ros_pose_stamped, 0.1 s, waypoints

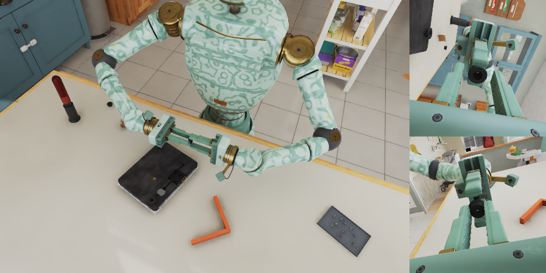R 470 -11 910, 0 100 0, 100 0 0, 19. L 470 10 910, 0 -100 -1, 0 -1 100, 38. Base. Camera 1014 246 1671, -59 -21 -78, -39 92 4
right_pose: {position: {x: 0.4701, y: -0.0114, z: 0.9097}, orientation: {x: -0.500, y: -0.500, z: -0.500, w: 0.500}}
right_gripper: {position: 0.0188}
left_pose: {position: {x: 0.4703, y: 0.0099, z: 0.9100}, orientation: {x: 0.710, y: 0.001, z: 0.001, w: 0.705}}
left_gripper: {position: 0.0376}
base: {forward: 0.0000, left: 0.0000, turn_left: 0.000}

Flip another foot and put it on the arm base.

right_pose: {position: {x: 0.4697, y: -0.0118, z: 0.9099}, orientation: {x: -0.500, y: -0.500, z: -0.500, w: 0.500}}
right_gripper: {position: 0.0160}
left_pose: {position: {x: 0.4703, y: 0.0110, z: 0.9103}, orientation: {x: 0.709, y: 0.000, z: 0.003, w: 0.705}}
left_gripper: {position: 0.0316}
base: {forward: 0.0001, left: -0.0004, turn_left: 0.000}
